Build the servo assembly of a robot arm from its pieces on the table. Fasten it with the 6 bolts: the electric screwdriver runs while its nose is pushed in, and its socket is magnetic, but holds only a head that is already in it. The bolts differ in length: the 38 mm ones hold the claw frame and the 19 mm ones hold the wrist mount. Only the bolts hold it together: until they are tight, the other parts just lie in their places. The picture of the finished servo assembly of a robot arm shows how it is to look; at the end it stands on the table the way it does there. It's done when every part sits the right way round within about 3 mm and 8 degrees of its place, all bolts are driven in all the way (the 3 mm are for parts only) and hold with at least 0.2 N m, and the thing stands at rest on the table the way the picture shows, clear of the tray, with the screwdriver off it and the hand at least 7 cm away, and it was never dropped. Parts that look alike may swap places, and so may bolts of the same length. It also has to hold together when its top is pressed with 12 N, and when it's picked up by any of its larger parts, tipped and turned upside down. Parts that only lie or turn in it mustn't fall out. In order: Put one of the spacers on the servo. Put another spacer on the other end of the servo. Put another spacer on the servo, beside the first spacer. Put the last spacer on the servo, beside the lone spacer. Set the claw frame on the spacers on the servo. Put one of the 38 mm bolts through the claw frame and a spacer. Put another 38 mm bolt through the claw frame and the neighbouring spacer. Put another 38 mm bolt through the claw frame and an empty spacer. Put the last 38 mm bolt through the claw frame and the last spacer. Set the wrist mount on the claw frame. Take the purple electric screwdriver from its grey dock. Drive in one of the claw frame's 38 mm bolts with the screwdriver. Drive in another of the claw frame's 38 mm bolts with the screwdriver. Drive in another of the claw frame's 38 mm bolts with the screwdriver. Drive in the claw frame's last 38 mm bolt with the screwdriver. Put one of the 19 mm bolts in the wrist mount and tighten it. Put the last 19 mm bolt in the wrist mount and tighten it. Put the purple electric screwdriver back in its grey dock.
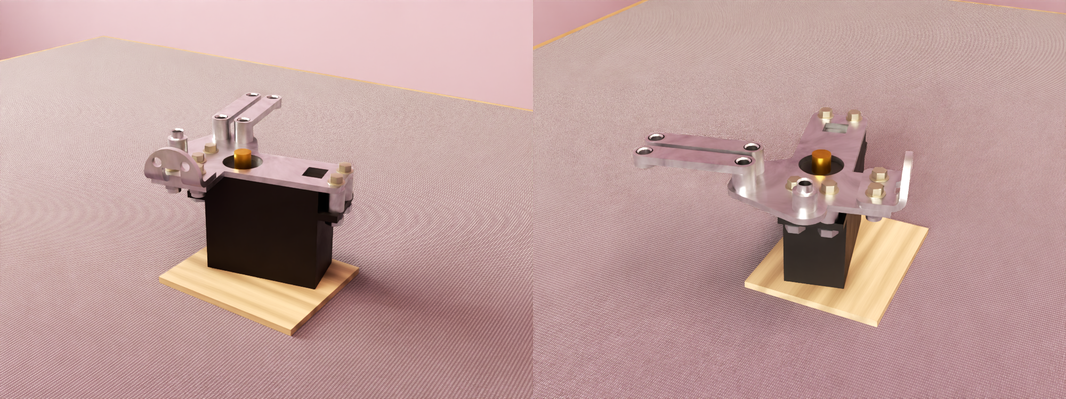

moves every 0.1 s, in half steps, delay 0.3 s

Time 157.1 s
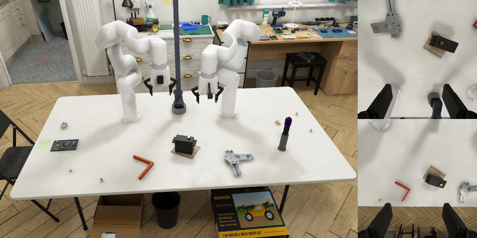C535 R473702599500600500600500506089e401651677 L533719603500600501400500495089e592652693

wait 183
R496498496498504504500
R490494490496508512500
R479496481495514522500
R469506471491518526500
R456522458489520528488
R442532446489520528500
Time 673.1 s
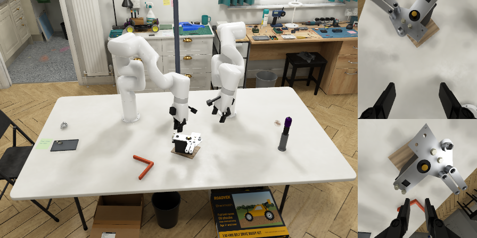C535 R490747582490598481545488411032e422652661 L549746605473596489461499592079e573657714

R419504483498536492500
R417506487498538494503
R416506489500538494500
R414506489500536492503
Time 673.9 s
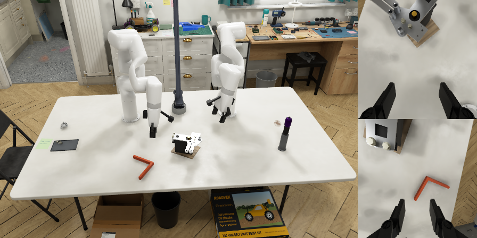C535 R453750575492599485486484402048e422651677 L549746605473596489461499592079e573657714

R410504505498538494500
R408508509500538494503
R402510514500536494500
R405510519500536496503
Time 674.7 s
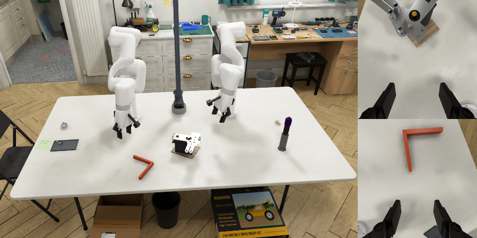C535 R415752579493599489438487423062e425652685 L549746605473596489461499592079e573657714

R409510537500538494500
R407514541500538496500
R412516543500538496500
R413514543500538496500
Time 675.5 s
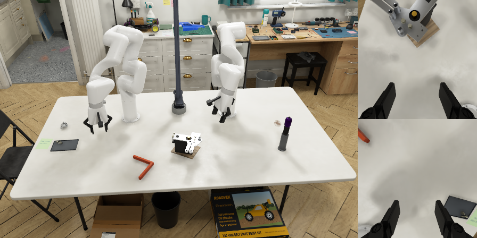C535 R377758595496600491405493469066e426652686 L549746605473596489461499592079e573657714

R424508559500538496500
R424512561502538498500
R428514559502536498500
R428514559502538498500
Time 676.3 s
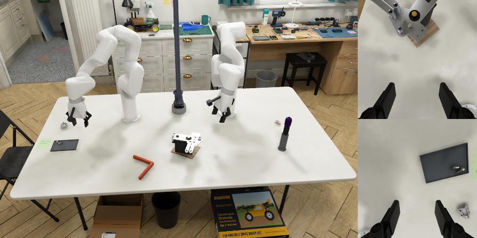C535 R344763620497600495403498524067e420651678 L549746605473596489461499592079e573657714

R444510552500538498500
R448512548502536498500
R452516548504536498500
R454514546502538498500
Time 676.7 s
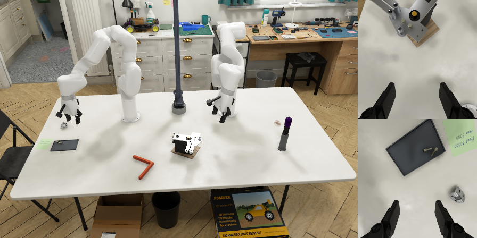C535 R330765633498600496414500551067e413650675 L549746605473596489461499592079e573657714

R457514542502538498500
R461514539502538500500
R467516535502538500500
R471514531502538500500
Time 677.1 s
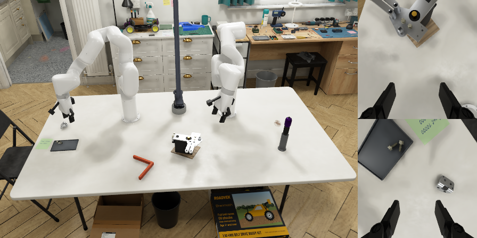C535 R320768643500600498432501573067e405651672 L549746605473596489461499592079e573657714

R475514523502536498500
R479514521502536498500
R483516521502534500500
R485516517502526500500
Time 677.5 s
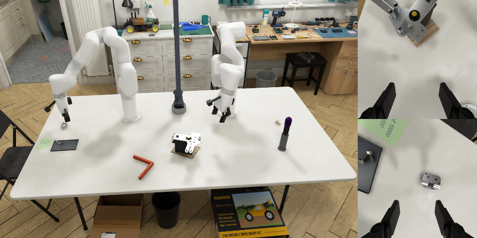C535 R313772650501600500458500591066e399652671 L549746605473596489461499592079e573657714

R490512510502514500500
hold
hold
R502500498500500500500
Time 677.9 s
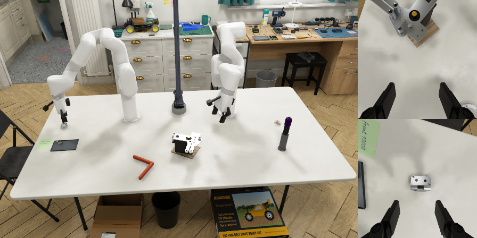C535 R310774653501600501473499596067e394653669 L549746605473596489461499592079e573657714

hold
R500500500
hold
hold
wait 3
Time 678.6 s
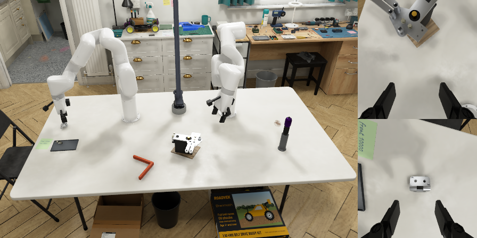C535 R310775653501600501473499596067e395653669 L549746605473596489461499592079e573657714

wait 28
R494508500500502500500
R484524501498504502500
R480536501498504502500
R480540499
R486538497500502500500
R496536500500502500500
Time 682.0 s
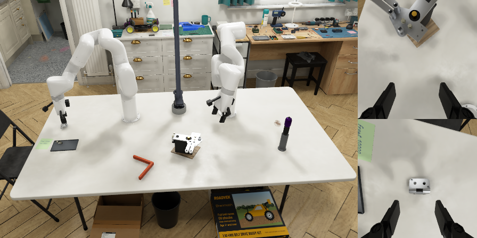C535 R308778653500600500474500597066e390654668 L549746605473596489461499592079e573657714

R498526502
R500514502
R500506500
hold
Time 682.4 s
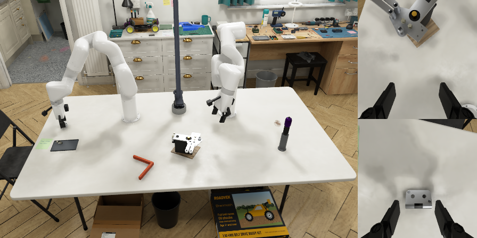C535 R306786653500600500476500597067e384657666 L549746605473596489461499592079e573657714

hold
R500500500500500500471
hold
hold
hold
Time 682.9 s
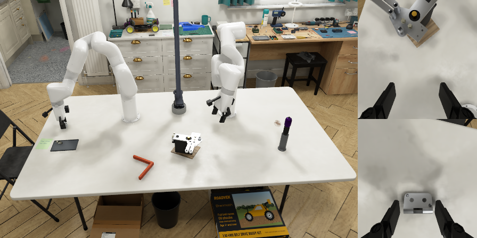C535 R306787653500600500476500597067e383657665 L549746605473596489461499592079e573657714

hold
hold
hold
hold
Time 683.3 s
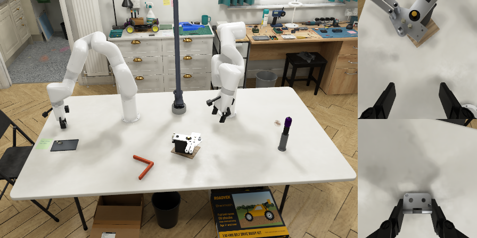C535 R306787653500600500476500597050e383657665 L549746605473596489461499592079e573657714

hold
hold
hold
hold
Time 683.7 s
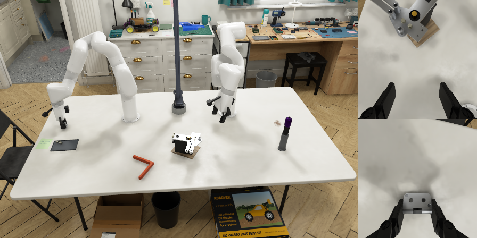C535 R306787653500600500476500597049e383657665 L549746605473596489461499592079e573657714

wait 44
R500496500 L498498500
R500480500 L490482498500498504500
R500462500498500498500 L478464495498498510494
R508450488496498488500 L460444489497496514500
R525450473491494476500 L441436486499496516483
R544452456487492468500 L429432479499496516500
R560456448485492465500 L423436477499496516478
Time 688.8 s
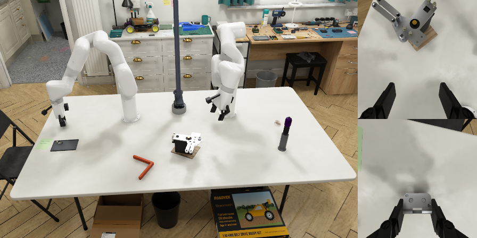C535 R307779651505600498475503597049e387655667 L543737603466593487459498591077e573658715

R568458440485492467500 L415440477499498516500
R572460433485492469500 L409442477499498516486
R572462429485492471500 L411446477501498514500
R575466429485492471500 L413446477499498514487
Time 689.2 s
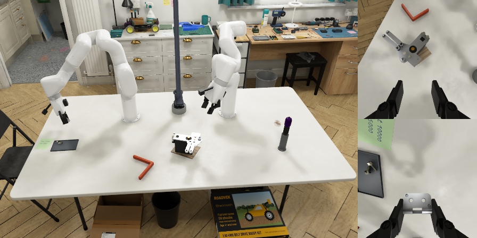C535 R320770640528595489472520594049e391654668 L525723598456589485457494590050e574656712

R577464427485494473500 L409450477499496514500
R580466433487494474500 L407460477499496514495
R580466433487494476500 L405466477499498514500
R580466435487496478500 L405466475499496516500
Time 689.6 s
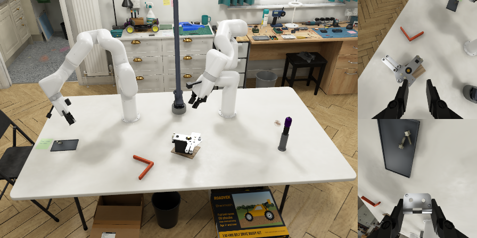C535 R334763627545588482472532590049e394653667 L509713594449585484456490589033e574654705

R584464437487496476500 L403468475499496518500
R586466441487496478500 L411476475499496518500
R588468445487496478500 L429492479499496518500
R590470449487496478500 L449506482499496514500
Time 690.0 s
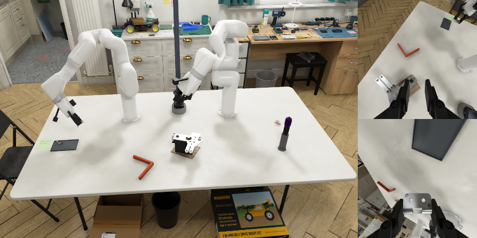C535 R351756613559578477475544586049e398652667 L488706589440578483455485588030e573651694

R588466451487496478500 L474510489498498508500
R588466455487496478500 L492504496
R590466455487498480500
R596472456487498478500
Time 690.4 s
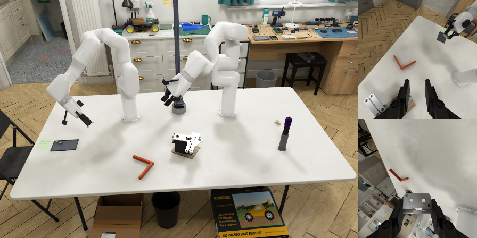C535 R370749602570566473480555581049e403651668 L476706585434573482455481587030e571651686

R595470461487498478500
R595468467487498478500
R593466467485498481500e532498507
R593468469485498481500
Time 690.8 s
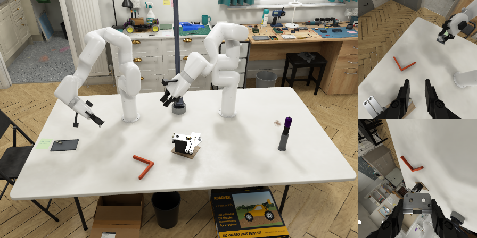C535 R390742593580552469487565575049e409651670 L476705585433572481455481587030e571651686

R595468471487498478500
R597468474485498479500
R597472480485498479500
R600472484485500477500
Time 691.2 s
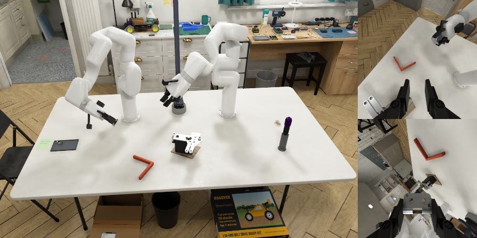C535 R413734585588535466497574568049e415650672 L476705585433572481455482587030e571651686

R598472488483500475500
R602468490481500475500
R604466492481500473500
R608466494481500471500
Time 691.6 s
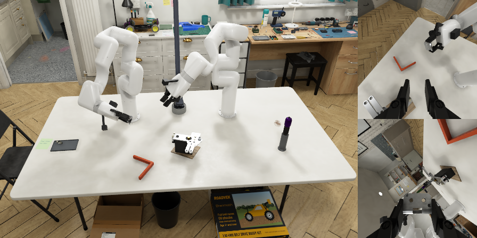C535 R434728582592515464509581558049e419651675 L476705585433572481455482587030e571651686

R592474495479502469500
R582480497479502467500
R562484498481502471500
R546486500485502477500
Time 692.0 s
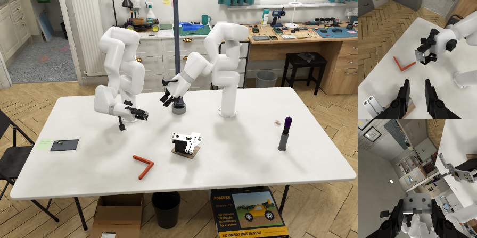C535 R454722580593494464524585548049e420651675 L476705585433572481455482587030e571651686

R524492501491502486500
hold
hold
hold
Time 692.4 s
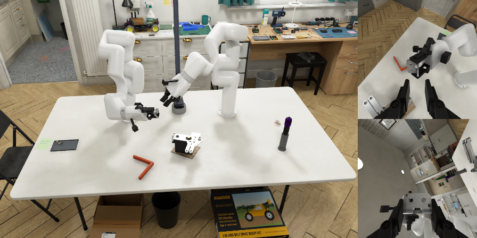C535 R464719580590474465539584538049e416651668 L476705585433572481455482587030e571651686

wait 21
L498502500
L486512497
L472524491
L468530491500498500500
L472526491498498500500
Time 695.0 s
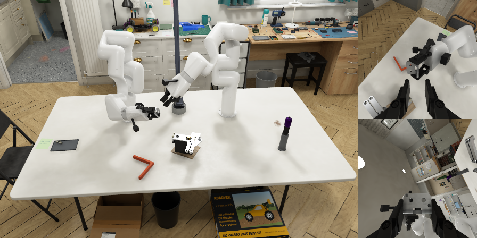C535 R464719580590474465539584538049e415651667 L475706585433572481455482587030e571651685

L476524495
L482522495
L488514496
L492508500
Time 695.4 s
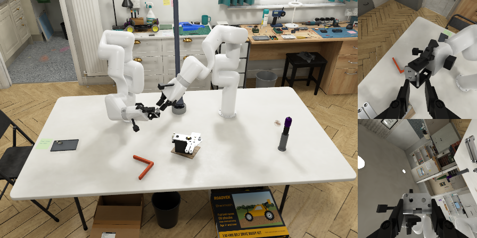C535 R464719580590474465539584538049e415651667 L470712583434572481455482587030e570651678

hold
hold
L502500500500500500470
hold
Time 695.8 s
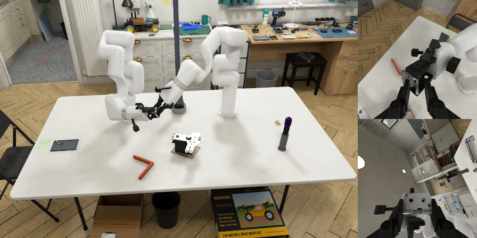C535 R464719580590474465539584538049e415651667 L467714583434572480455482587030e569651676

hold
hold
hold
hold
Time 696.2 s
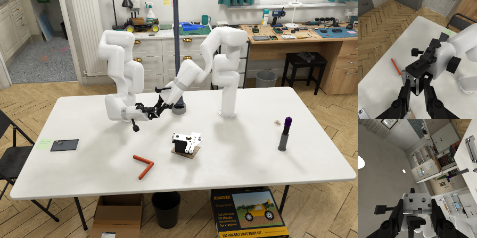C535 R464719580590474465539584538049e415651667 L468714583434572480455482587018e569651676

hold
hold
hold
hold
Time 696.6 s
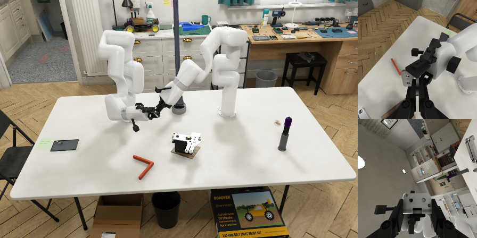C535 R464719580590474465539584538049e415651667 L468714583434572480455482587004e569651676

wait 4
R500500500500500500517
hold
hold
hold
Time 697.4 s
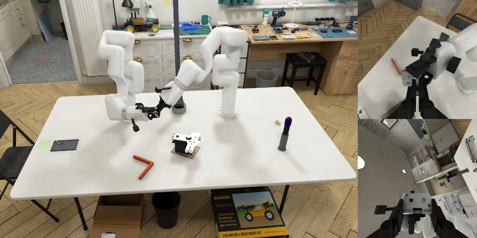C535 R464719580590474465539584538049e415651667 L468714583434572480455482587004e569651676

hold
hold
R492502502
R472506511
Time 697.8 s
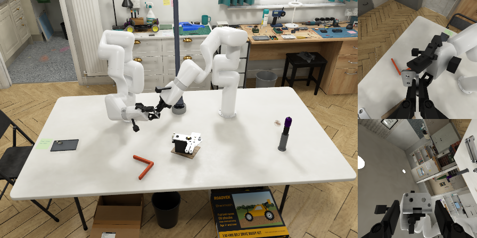C535 R464719580590474465539584538066e415651667 L468714583434572480454482587004e569651676

R451514520
R439518526
R437520528
R441518524
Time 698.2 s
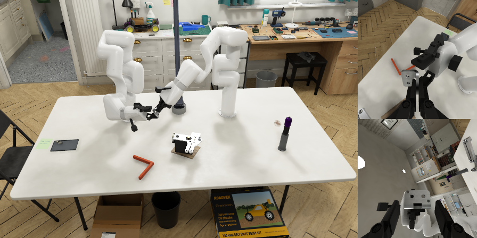C535 R459721582590474464539584538066e414651667 L468714583434572480455482587004e569651676

R457512518
R476506507
hold
R500500500
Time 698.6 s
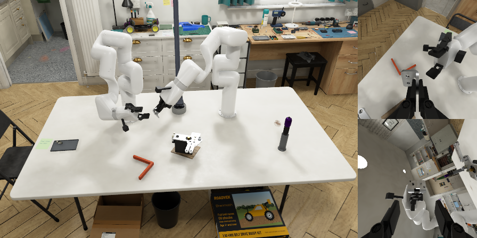C535 R447724587590474464539584538066e410651665 L468714583434572480454482587004e569651676

hold
hold
hold
hold
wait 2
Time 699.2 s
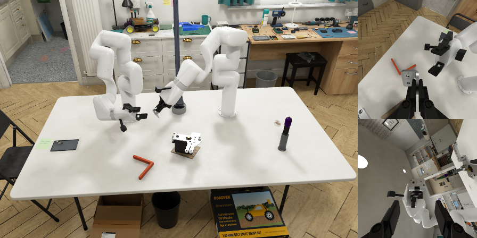C535 R446725588590474465539584538066e409651664 L468714583434572480455482587004e569651676

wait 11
R500496498504498506500 L506504502498504492500
R502492496511496516500 L514508503493508482500
R504492492517494523500e558496552 L522512507491512474500
R508494492519492527504 L528518511491516470500
R510498488521492529500 L538526511493518466500
R512502488521492529500 L546532510493518466500
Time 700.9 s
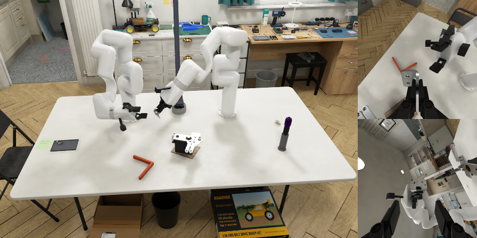C535 R446724587592483466532584543066e416651671 L470716583439577480457489589004e569651677

R513506486521494529500 L555534514495518468500
R517510485521494529500 L559536518495518468500
R519512481521496531500 L565540518495520468500
R517516481521496531505 L567544522497520466500
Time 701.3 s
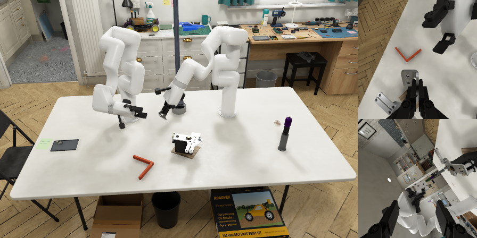C535 R449724584595510471509580559070e425651679 L480723587459589483470504595004e570651679

R517518479521496531500 L571546523499520466500
R517520479521498531503 L571546523501520468500
R517518479519498531500 L571548521503520470500
R517518479519498531500e512502494 L567550520503522468500
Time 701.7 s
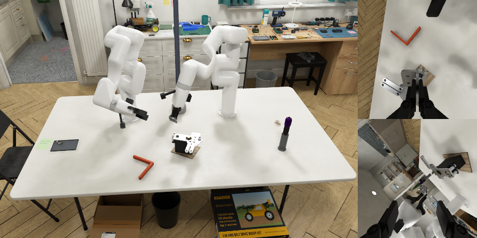C535 R452727581592533477492571570076e428652681 L492731590476596485484512598004e570651683

R517522481521500531500 L561548518503522468500
R517524481519500531500 L555544518505522468500
R515526481519500531500 L549544514507522470500
R515528481519500533505 L540544513507522470500
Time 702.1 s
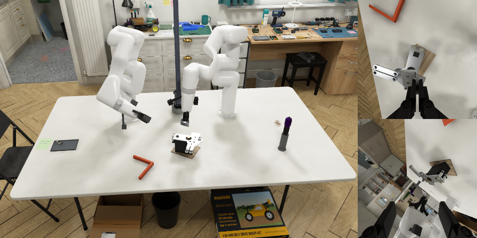C535 R455731577582555486476556579078e429652680 L507741595496599488503512599004e571651684

R515528483517502533500 L532544511507520472500
R513526484515502531500 L518536511507516476500
R511526486517502531500 L508522508505510486500
R510524488517502533496 L502508504502504494500
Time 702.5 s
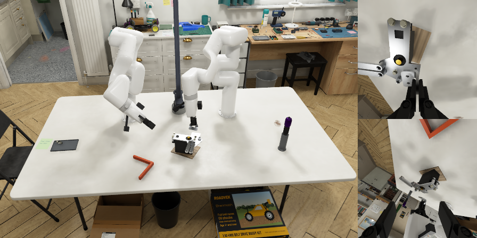C535 R458737573567574495465537586078e427652674 L517751598517598492521505598004e570651679

R510522490515502535500
R506522492515502533500
R504522492513502530500
R502520494511502528500
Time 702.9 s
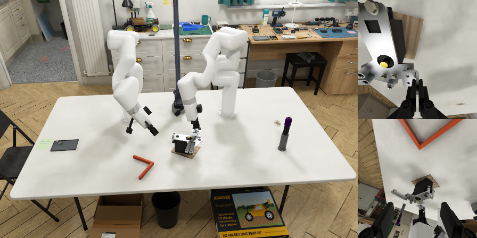C535 R461742570547588505460517590083e420651666 L519755599526596493527500596004e569651675

R502512496505502518500
hold
R500500500
hold
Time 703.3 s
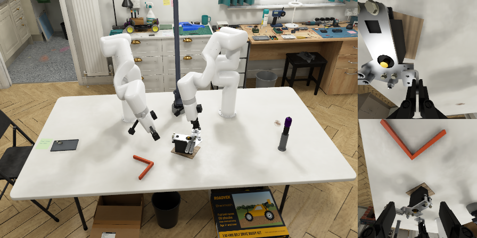C535 R462746568528595513459500591080e412653656 L519755599525596493527500596004e569651675

hold
hold
hold
hold
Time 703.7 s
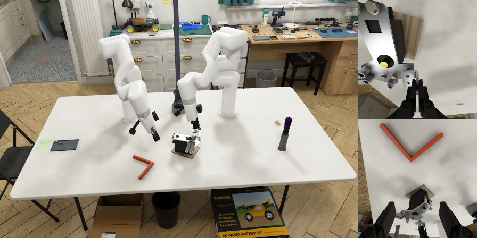C535 R461746568527596512460500592080e412653656 L519755599525596493527500596004e569651675

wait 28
L500502500
L500506498
L500512498
L500514498
L498514500
L498508500
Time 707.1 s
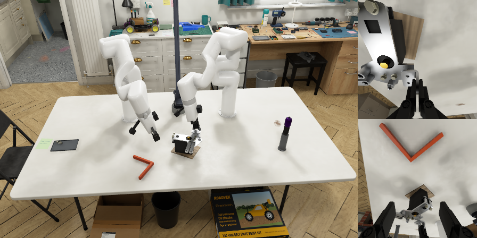C535 R461746568527596512460500592080e412653656 L519756599525596493527500596004e569651674

L500504502
hold
hold
hold
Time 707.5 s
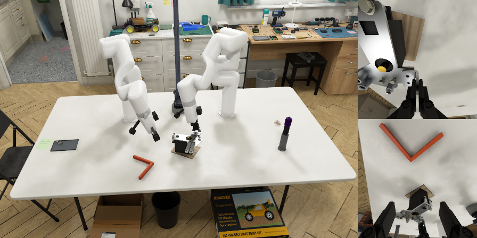C535 R461746568527596512460500592080e412653656 L519758599526596493527500596004e569652673

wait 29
L500498500
L500496500
L500496498500500498500
hold
